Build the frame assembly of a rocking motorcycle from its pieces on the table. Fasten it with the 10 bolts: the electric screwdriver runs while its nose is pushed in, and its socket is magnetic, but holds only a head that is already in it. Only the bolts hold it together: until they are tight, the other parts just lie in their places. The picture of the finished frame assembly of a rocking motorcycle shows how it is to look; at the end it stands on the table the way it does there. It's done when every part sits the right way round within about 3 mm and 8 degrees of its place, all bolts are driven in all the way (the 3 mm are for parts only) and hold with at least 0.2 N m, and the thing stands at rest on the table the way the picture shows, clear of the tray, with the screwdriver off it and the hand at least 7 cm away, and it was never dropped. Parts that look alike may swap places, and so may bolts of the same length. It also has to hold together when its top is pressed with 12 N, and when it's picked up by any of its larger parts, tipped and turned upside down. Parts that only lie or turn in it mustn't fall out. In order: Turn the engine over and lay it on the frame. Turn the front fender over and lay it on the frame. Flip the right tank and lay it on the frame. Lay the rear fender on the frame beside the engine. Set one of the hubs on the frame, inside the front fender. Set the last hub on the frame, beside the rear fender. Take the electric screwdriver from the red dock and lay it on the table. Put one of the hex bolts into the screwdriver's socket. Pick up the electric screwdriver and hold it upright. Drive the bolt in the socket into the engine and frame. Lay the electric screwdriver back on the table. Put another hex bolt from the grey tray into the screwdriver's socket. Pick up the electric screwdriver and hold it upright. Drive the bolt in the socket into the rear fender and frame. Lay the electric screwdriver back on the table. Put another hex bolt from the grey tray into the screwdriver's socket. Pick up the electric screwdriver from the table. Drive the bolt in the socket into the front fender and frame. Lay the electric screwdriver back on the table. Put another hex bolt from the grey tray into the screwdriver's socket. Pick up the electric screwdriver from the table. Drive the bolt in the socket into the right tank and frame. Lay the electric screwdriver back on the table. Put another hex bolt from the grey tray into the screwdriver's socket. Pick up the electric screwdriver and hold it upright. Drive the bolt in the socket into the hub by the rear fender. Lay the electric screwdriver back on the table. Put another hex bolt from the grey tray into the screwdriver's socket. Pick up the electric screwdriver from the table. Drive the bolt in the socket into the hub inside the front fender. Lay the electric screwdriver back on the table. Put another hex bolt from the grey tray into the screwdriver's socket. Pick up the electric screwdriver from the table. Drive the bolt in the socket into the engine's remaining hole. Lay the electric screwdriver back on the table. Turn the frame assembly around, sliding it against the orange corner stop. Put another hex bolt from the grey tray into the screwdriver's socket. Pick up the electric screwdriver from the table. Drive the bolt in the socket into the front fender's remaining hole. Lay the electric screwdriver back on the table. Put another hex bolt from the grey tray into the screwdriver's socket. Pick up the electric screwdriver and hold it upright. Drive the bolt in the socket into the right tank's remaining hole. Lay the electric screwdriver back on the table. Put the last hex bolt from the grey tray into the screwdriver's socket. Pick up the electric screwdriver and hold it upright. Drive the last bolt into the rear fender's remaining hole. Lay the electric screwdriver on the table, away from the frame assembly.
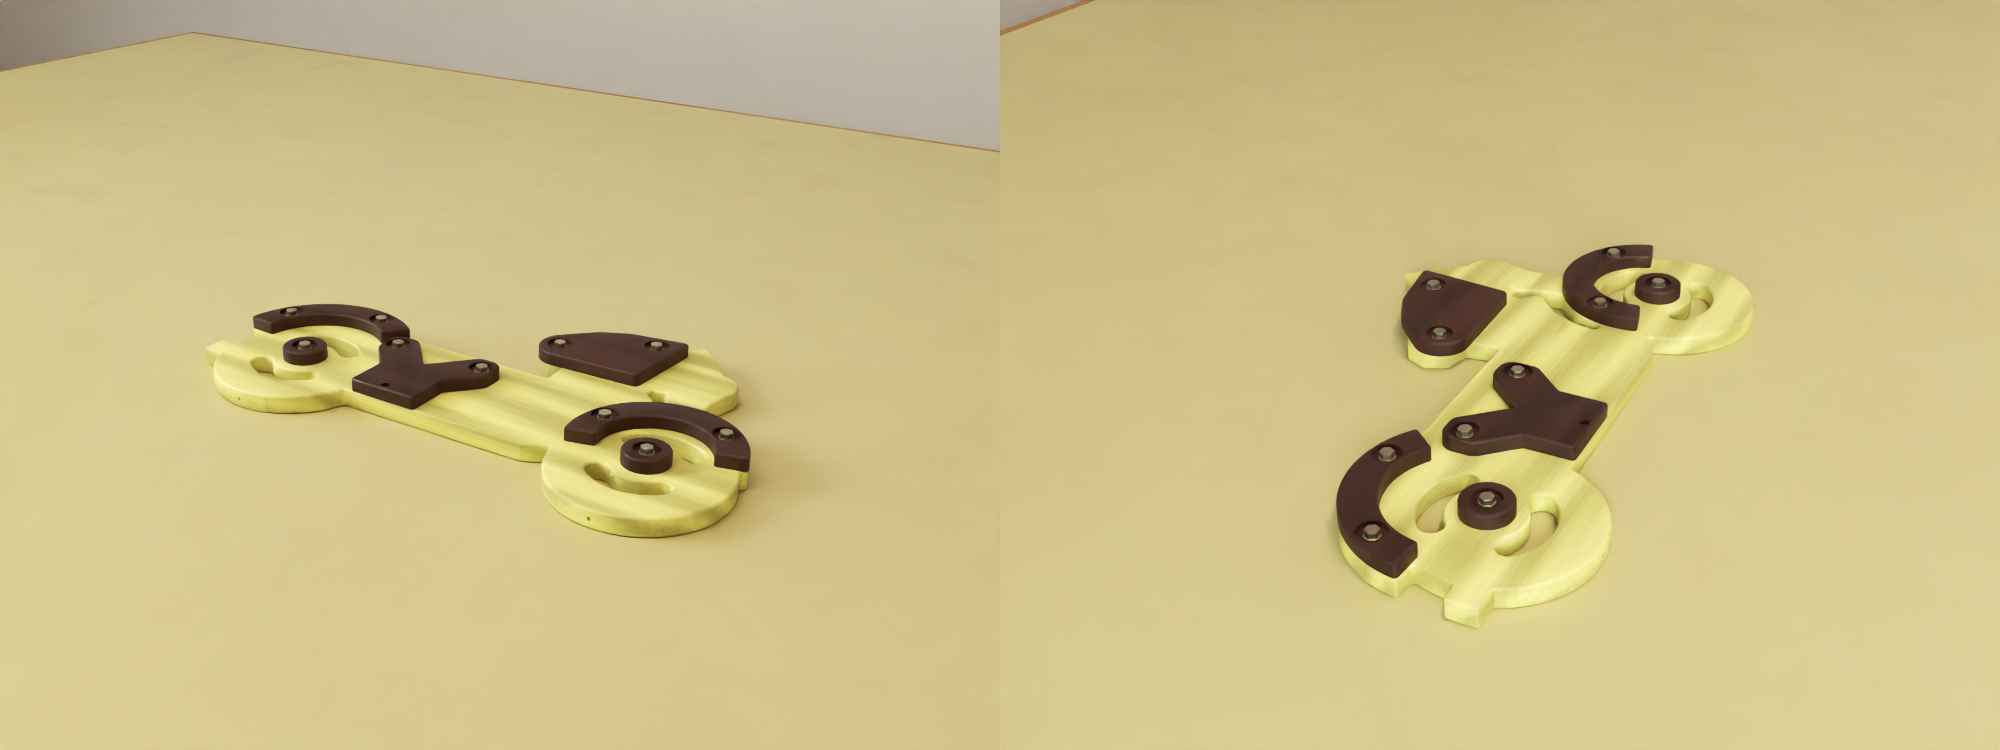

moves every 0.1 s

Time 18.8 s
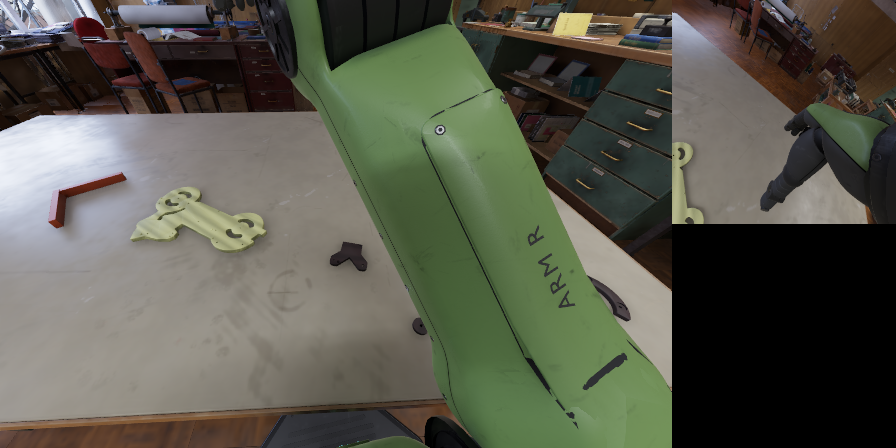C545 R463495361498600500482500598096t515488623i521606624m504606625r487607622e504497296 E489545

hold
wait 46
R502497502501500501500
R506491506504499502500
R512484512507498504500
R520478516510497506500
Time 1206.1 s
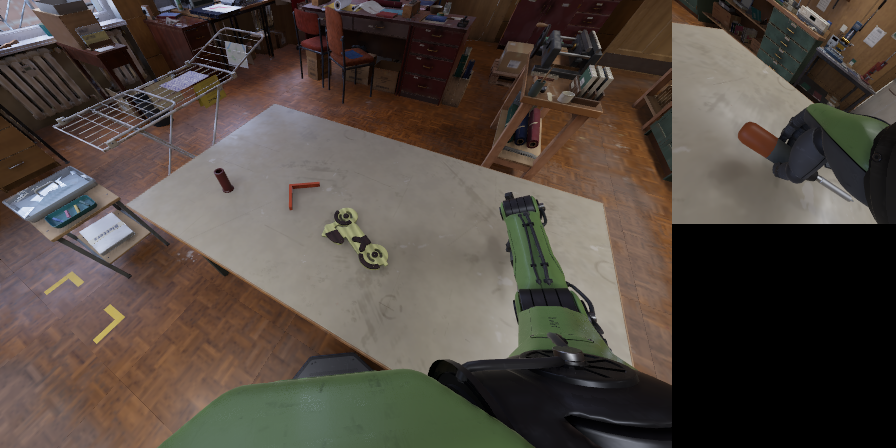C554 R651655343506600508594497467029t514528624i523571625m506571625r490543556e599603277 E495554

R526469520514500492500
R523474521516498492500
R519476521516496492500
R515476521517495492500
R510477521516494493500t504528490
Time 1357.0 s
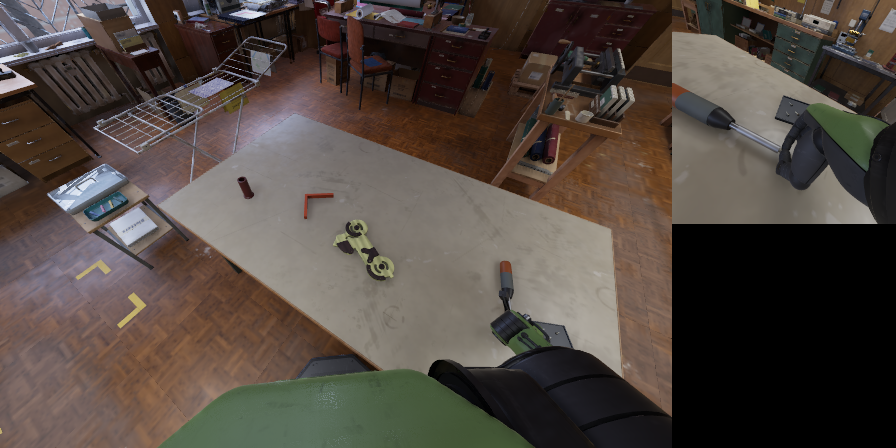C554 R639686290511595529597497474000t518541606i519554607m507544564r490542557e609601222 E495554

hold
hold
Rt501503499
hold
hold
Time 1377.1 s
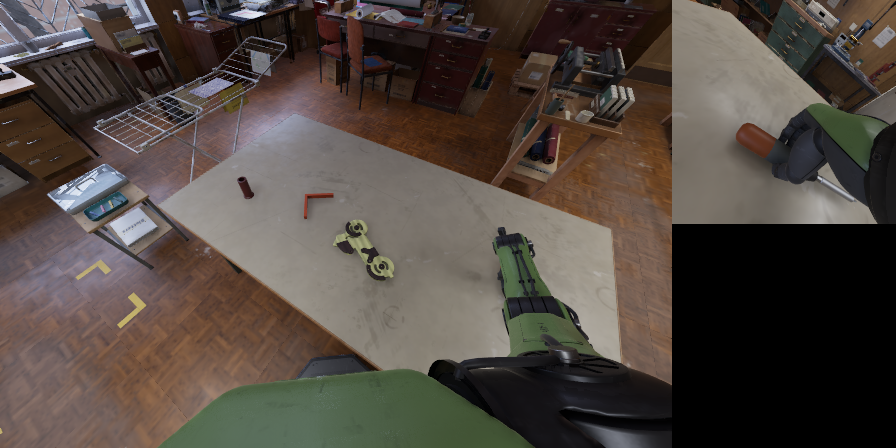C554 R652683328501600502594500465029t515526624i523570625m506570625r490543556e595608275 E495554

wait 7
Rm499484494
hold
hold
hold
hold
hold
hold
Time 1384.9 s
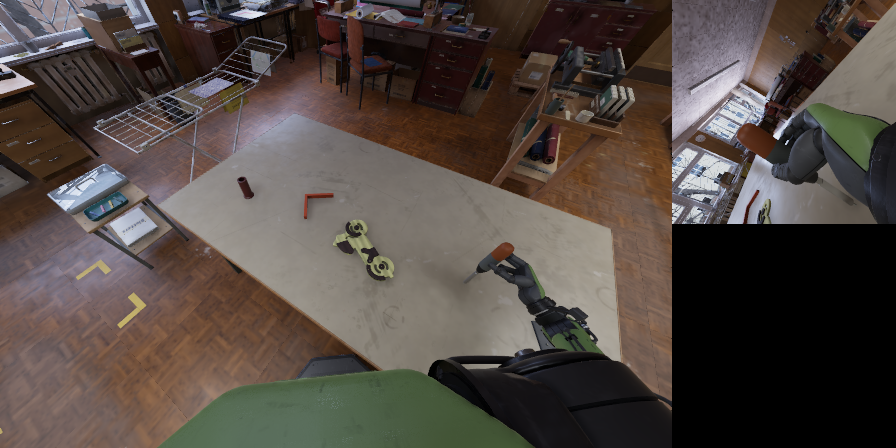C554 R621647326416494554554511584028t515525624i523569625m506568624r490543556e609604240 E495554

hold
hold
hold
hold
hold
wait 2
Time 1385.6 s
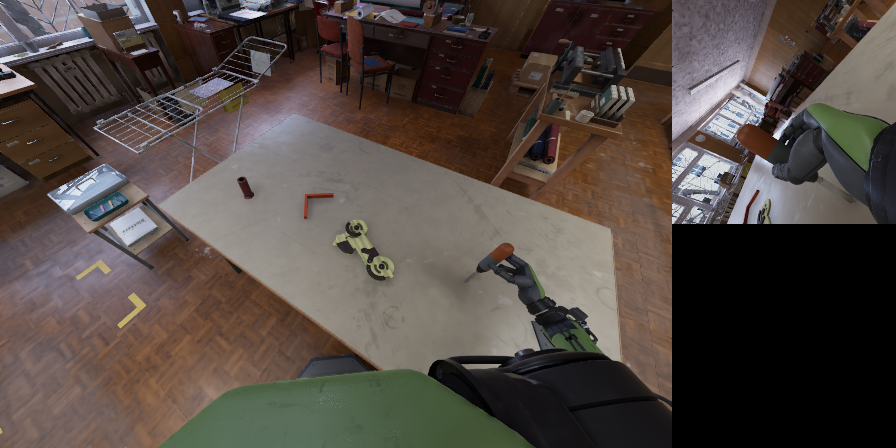C554 R621647326416494554554511584028t515526624i523569625m506569624r490543556e609604240 E495554

hold
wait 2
R500502499500501500500
R501505498501502500500
R501505498501502500500
R500503499t503525492i499488497m500487495
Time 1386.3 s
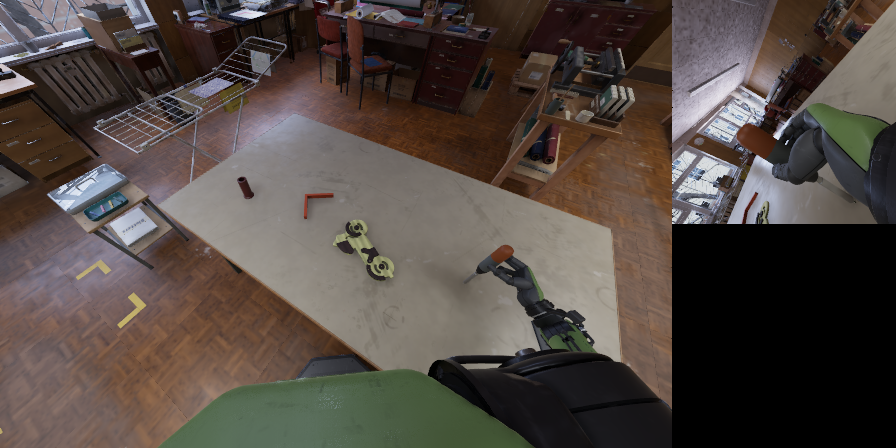C554 R621649326417493556555510583028t515526624i523569625m506569624r490543556e608606241 E495554

Rt501512497i500494499m500494498
Rt500499500i500501500m499500500
Rt500498500i500502500m500502500
Rt500498500i500502500m500502500
hold
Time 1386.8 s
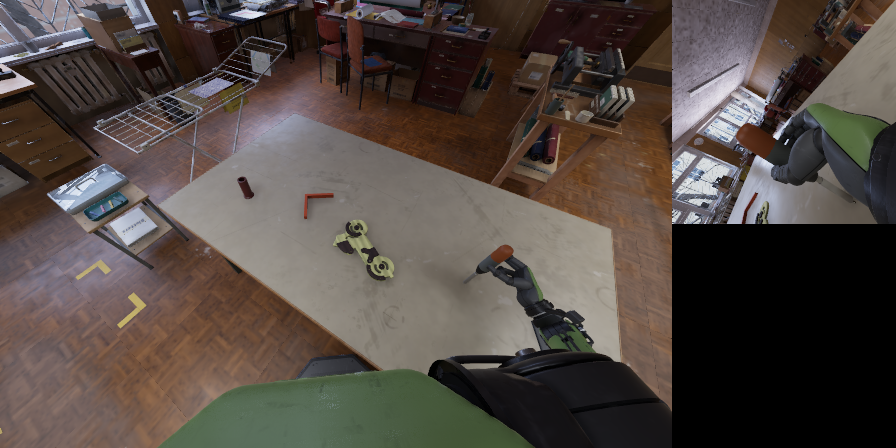C554 R621649326418493556556510583034t515523624i523571625m506571625r490543556e607606241 E495554

hold
hold
hold
R500500501499500499500
R499499502498500497500
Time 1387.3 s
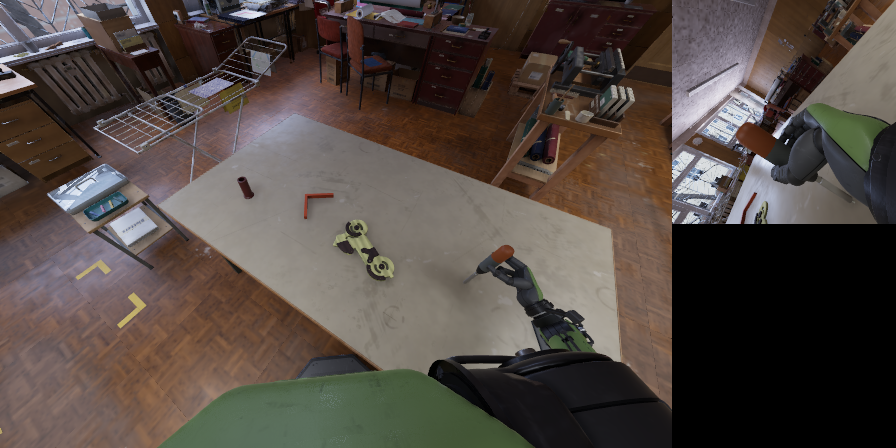C554 R621649326418495556556510582034t515522624i523571625m506572625r490543556e608606241 E495554

R498499501497499495500
R498500501496499495500
R498500501496499495500
R498500501497499495500
R498500501497499495500
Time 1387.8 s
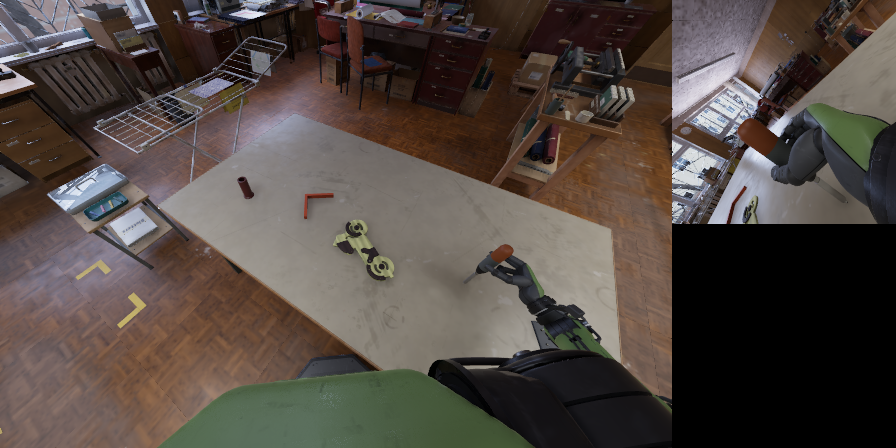C554 R620650327417506555555510583034t515522624i523572625m506572625r490543556e611602238 E495554

R498500501496499495500i500499500
R498500501496499495500
R498500501497499495500
R498500502497499495500
R497500502497499495500t500499500m500499500r500499502
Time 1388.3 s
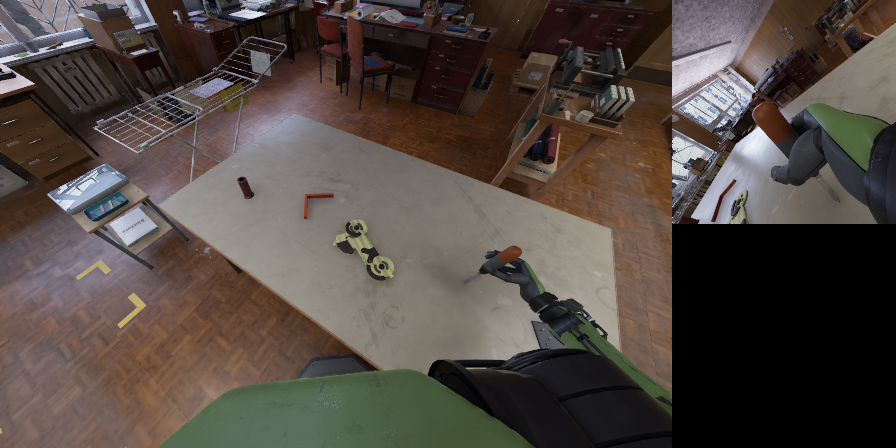C554 R619650327417517553555510583034t515522624i523571625m506572625r490543556e614598235 E495554

R498500501497499495500r500499503
R498500501497499495500
R498500501496499494500r500500501
R498500501496499494500
R498500501497499495500
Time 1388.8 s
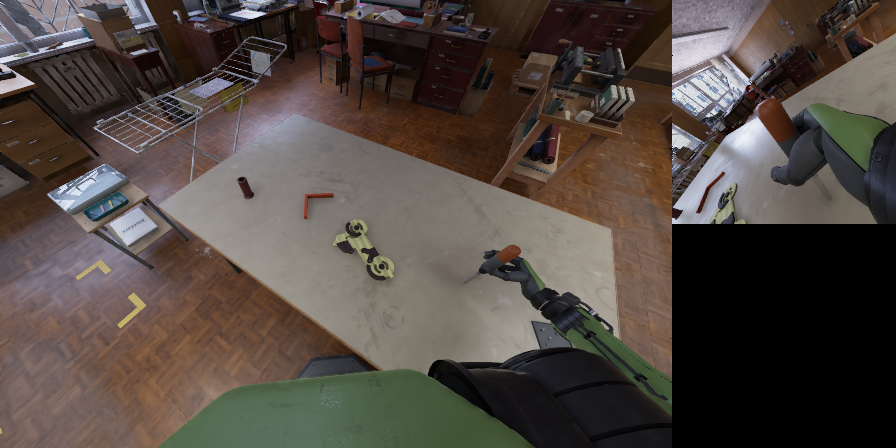C554 R618651328418528550554510583034t515522624i523571625m506571625r490542559e617593234 E495554

R497500501497499495500
R498500501497499495500
R498500501497499495500
R498500501497499495500
R498500501497499494500
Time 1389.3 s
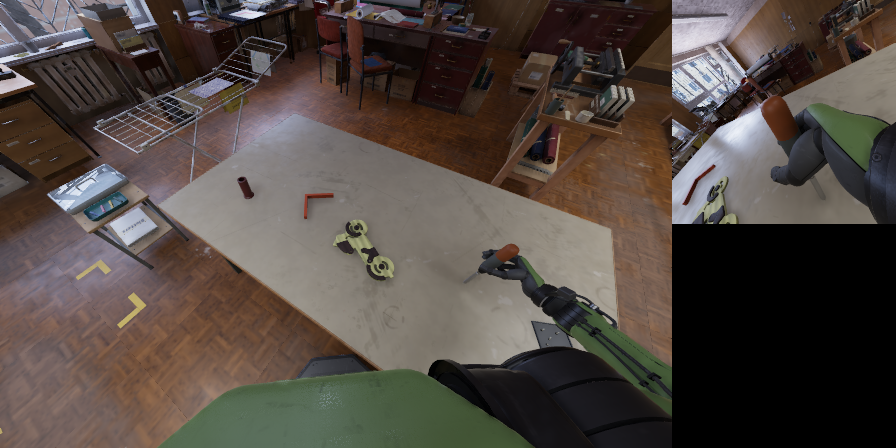C554 R618651328420538547554510584034t515522624i523571625m506571625r490542559e619589234 E495554

R498500501498499496500
hold
hold
Rt500501500i500499500m500500501r500499505
Rt500505500i501496500m500496501r500498507
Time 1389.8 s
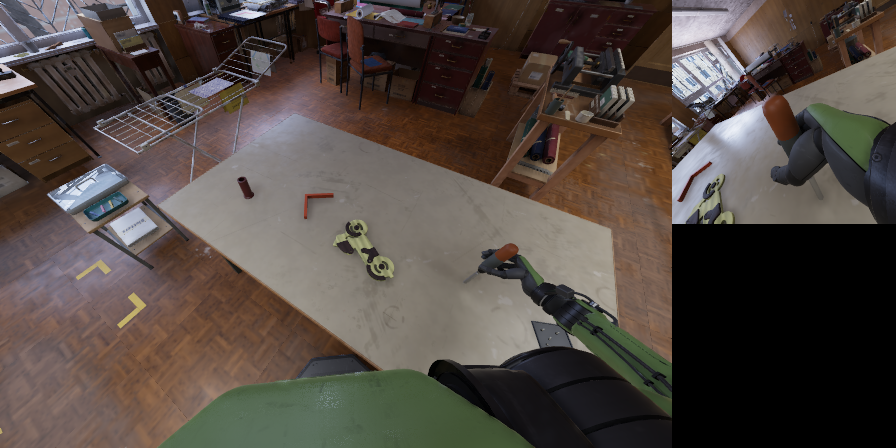C554 R617651328421541546554509584034t515522624i523570625m506571625r490541561e620587234 E495554

Ri501500500
Rt500504500i500501500m500495500
Rt500504500m500494499
Rt500504500m500499499r500500501
Rt500504500
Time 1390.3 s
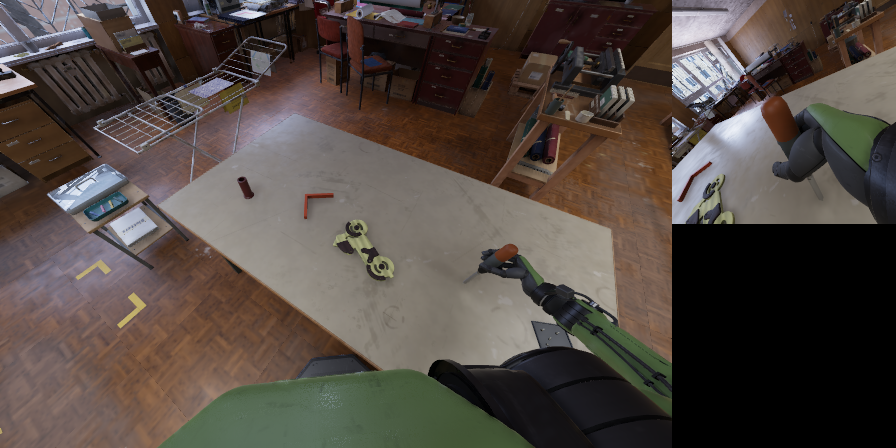C554 R617651328421541546554509584025t515529624i523571625m506566626r490540565e620587234 E495554

Rt500504500
Rt500503500
Rt500503500
Rt500503500
Rt500503500m500499500
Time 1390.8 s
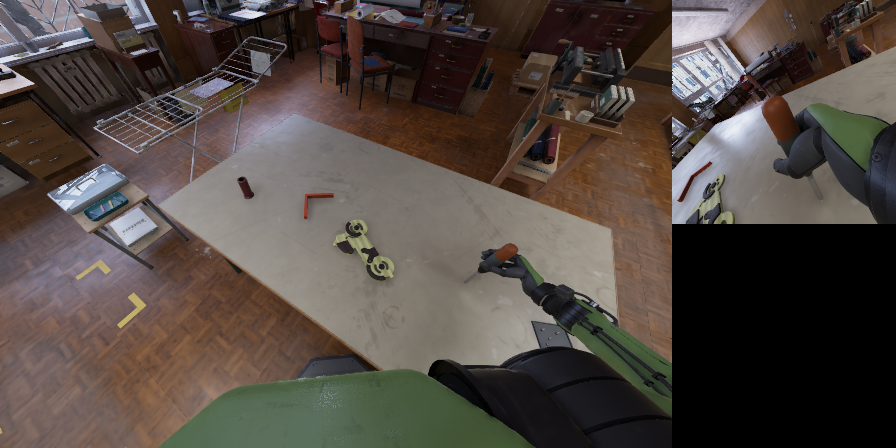C554 R617651328421541546554509584020t515534624i523571625m506568625r490540566e620587234 E495554

Rt500503500
Rt500503500
Rt500503500
Rt500503500
Rt500503500
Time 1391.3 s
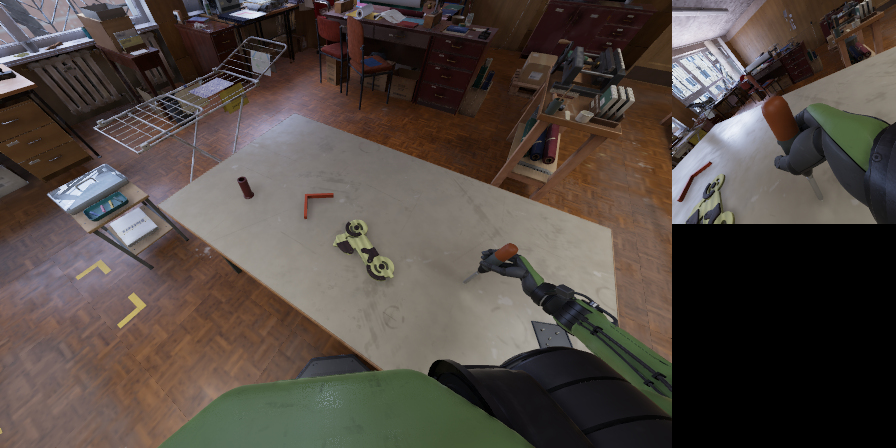C554 R617651328421541546554509584016t515538624i523571625m506568626r490540566e620587234 E495554

Rt500503500
Rt500503500
Rt500503500
Rt500502499i500498500m500497499
Rt501512495i499493499m500492497r500501498
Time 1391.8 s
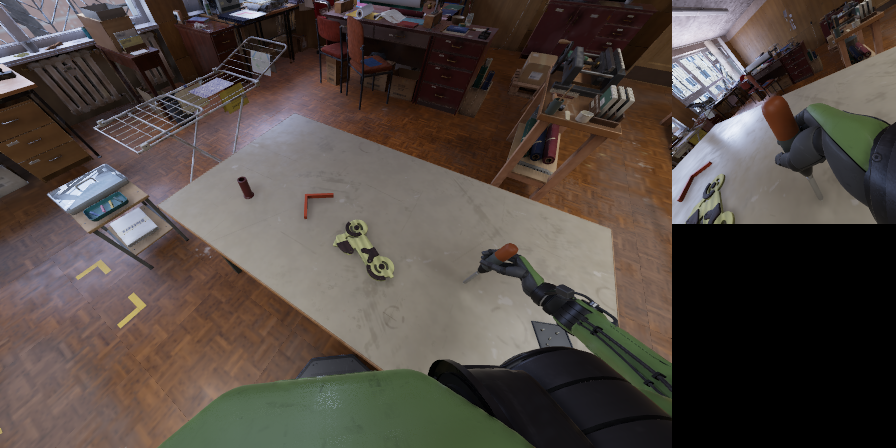C554 R617651328421541546554509584011t516542624i523570625m506567626r490540566e620587234 E495554

Rt502521490i499488497m500487495r500500497
Rt503524488i499487496m499486494r500500497
Rm499487494r500500497
R499497500500499500500t502521489i499493498
R499494500500498500500i499495499r500500497
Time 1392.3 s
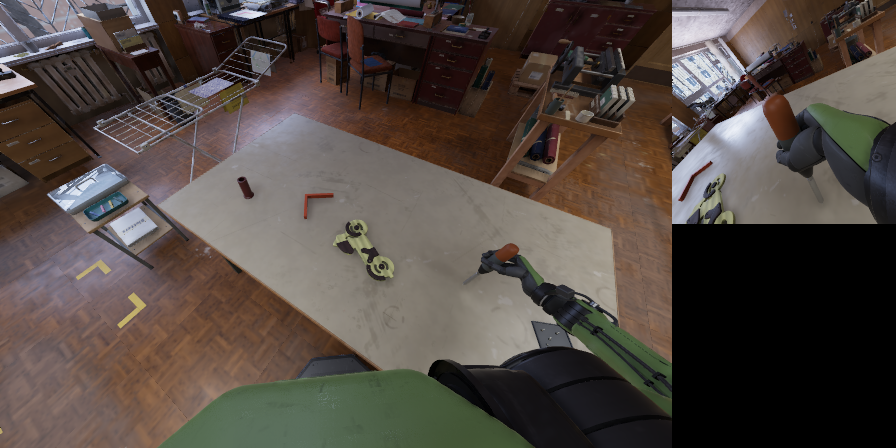C554 R617651328420540545553509584002t517547622i523563623m506563624r490542562e620587233 E495554

R500490500500496500500t501520490r500500497
R501488499500495500500t500520490r500501497
R500491499500496499500i500494499
R500496500m500490496r500501498
R499498500t499520490i500493499r500501498
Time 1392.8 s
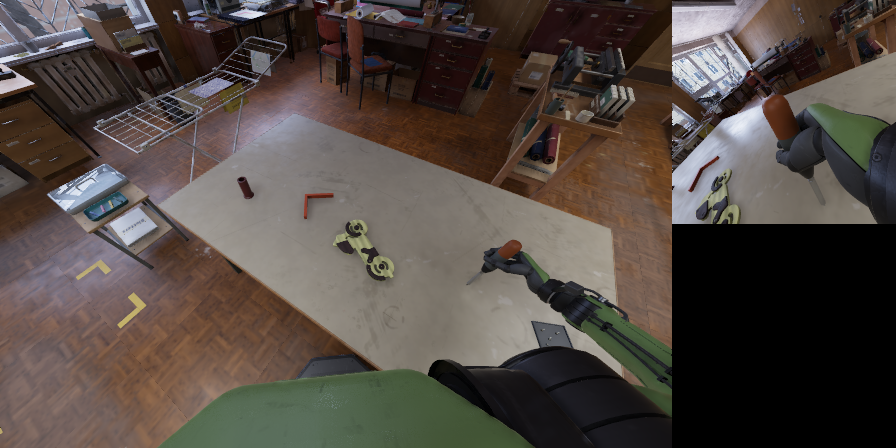C554 R617648328418541541548509587001t517547622i523564623m506562624r490544559e622584235 E495554

hold
hold
hold
hold
hold
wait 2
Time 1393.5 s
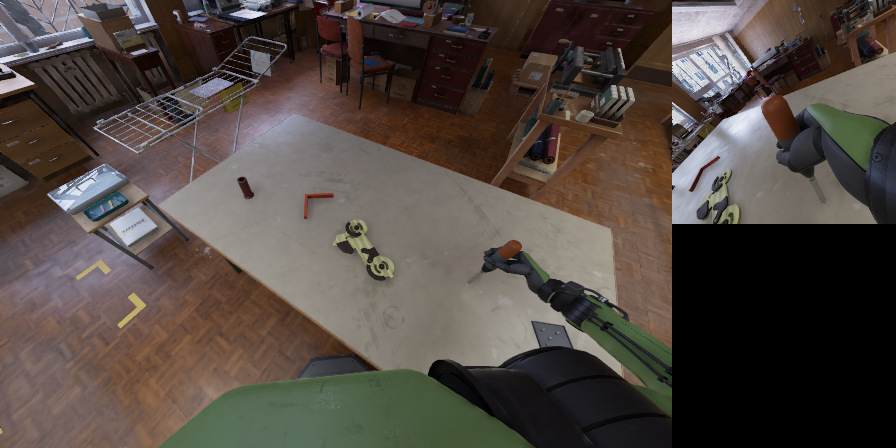C554 R617647328418541541548509587001t517546622i523563624m507561624r490545559e622584235 E495554

hold
hold
Rt499520490
hold
hold
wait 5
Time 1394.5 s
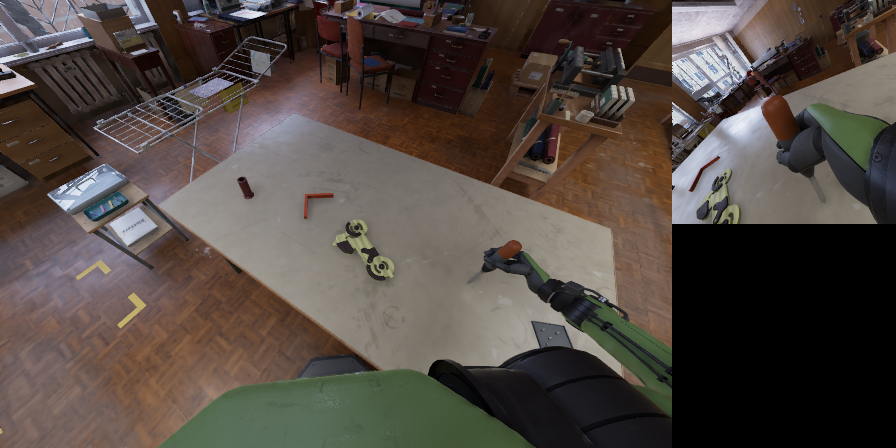C554 R617647328418541541548509587001t516546622i523563624m507561624r490545559e622584235 E495554

hold
hold
Rt499519490
Rt499519491
Rt499520490
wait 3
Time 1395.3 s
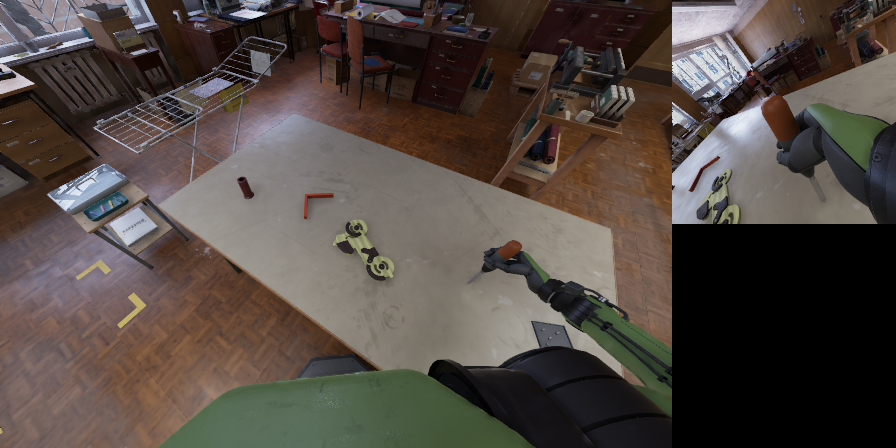C554 R617647328418541541548509587001t516546622i523563624m507561624r490545559e622584235 E495554

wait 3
Rt499519491
hold
hold
Rt499520490
hold
hold
Rt499519491
hold
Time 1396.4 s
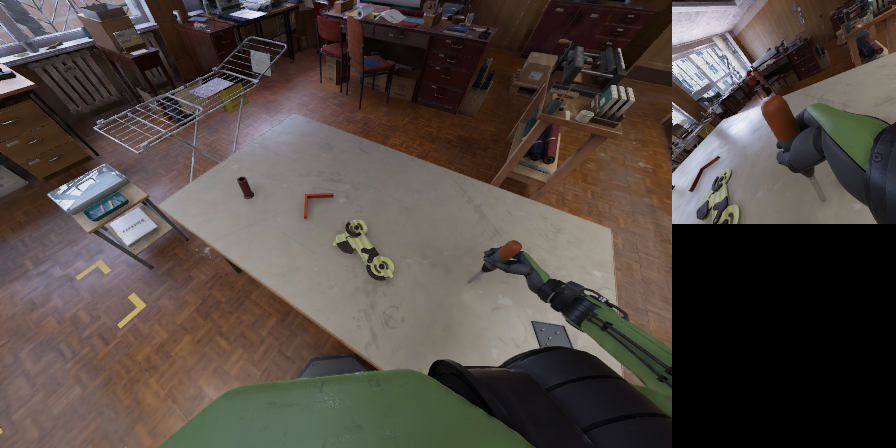C554 R617647328418541541548509587001t516546622i523563624m507561624r490545559e622584235 E495554

hold
hold
hold
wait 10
Ri500494498
hold
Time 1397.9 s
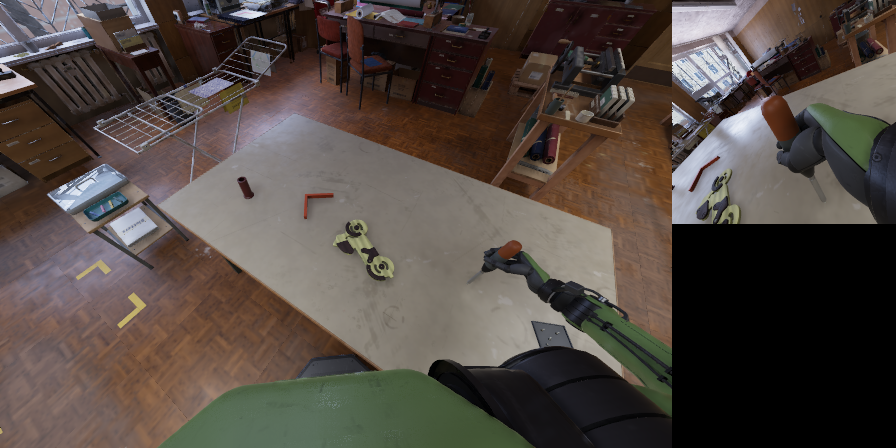C554 R617647328418541541548509587001t516546622i523563623m507561624r490545559e622584235 E495554

hold
hold
Ri499496499
hold
hold
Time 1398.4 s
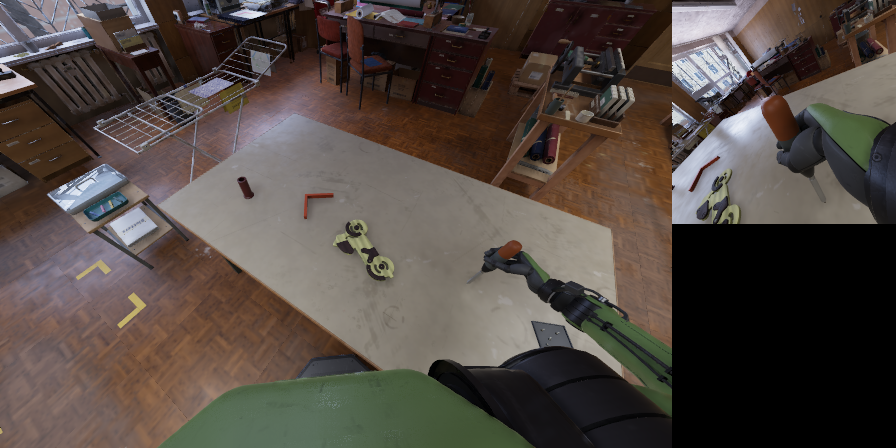C554 R617647328418541541548509587001t516546622i523562623m507561624r490545559e622584235 E495554

Ri500495499
hold
hold
hold
hold
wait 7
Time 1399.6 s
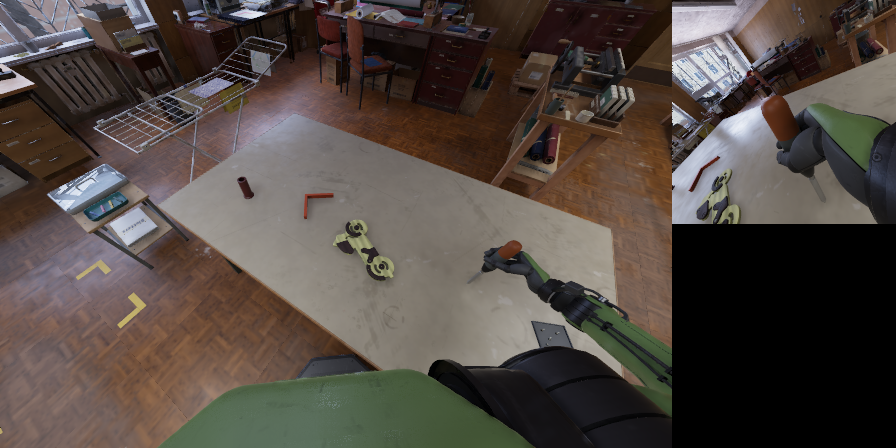C554 R617647328418541541548509587001t516546622i524562623m507561624r490545559e622584235 E495554

hold
hold
hold
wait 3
R499498500
R496492501500497500500
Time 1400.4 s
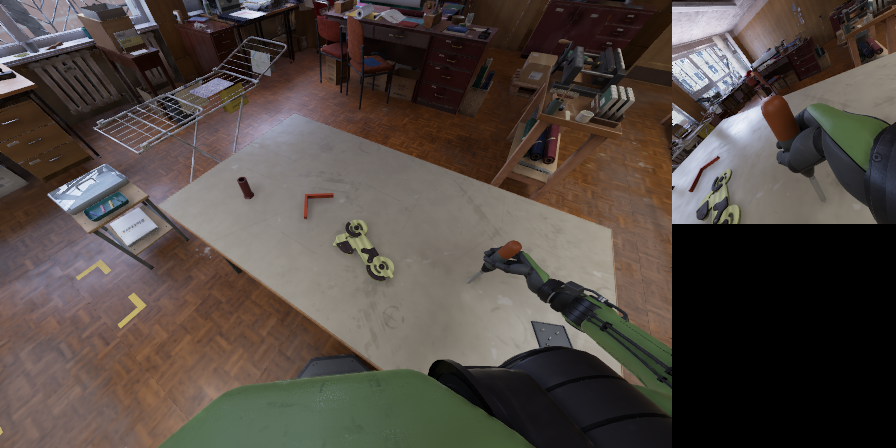C554 R617648328418540541548509587001t516546622i524562623m507561624r490545559e622584235 E495554

R491485503500493499500
R480483504500489498500
R468485503501488498500
R458491502503489497500
R453495500505491496500
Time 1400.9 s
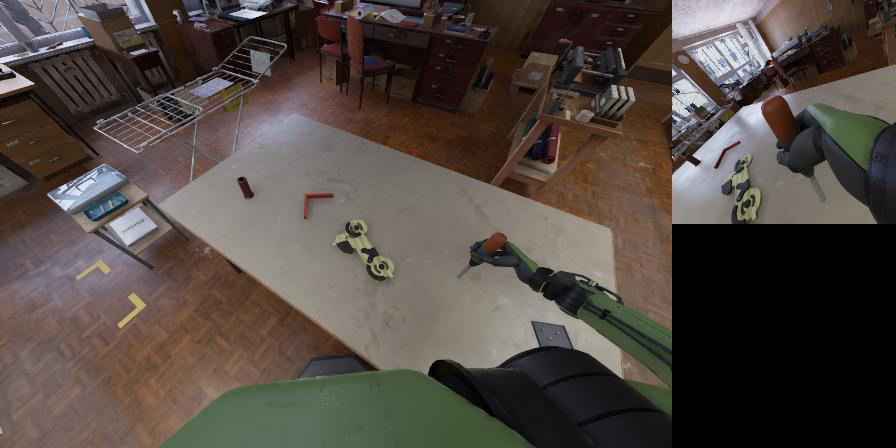C554 R602641329413543526531505595001t516546622i524562623m507561624r490545559e625577237 E495554

R451498499507494495500
R451499498507495495500
R450500498507497494500
R450501497507500493500
R450500498508503494500
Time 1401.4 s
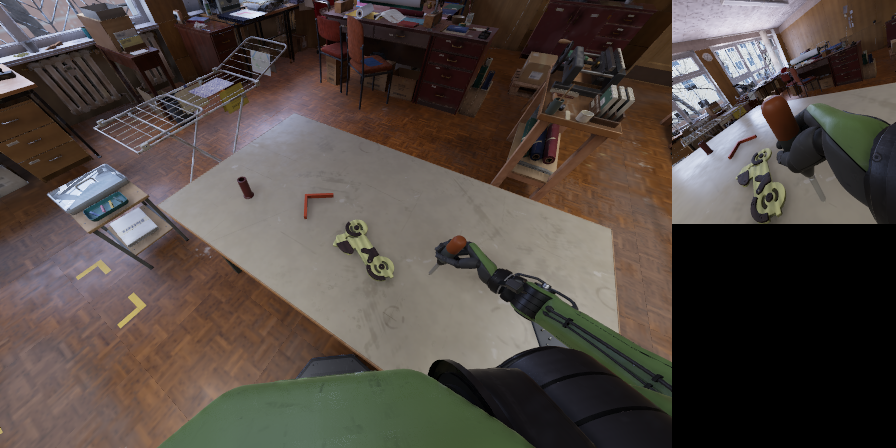C554 R576641327417548528526490596001t516546622i524562623m507561624r490545559e622584232 E495554

R452499497508506495500
R453499499507510497500
R454499501506514499500
R457496504504515501500
R460493505502514502500
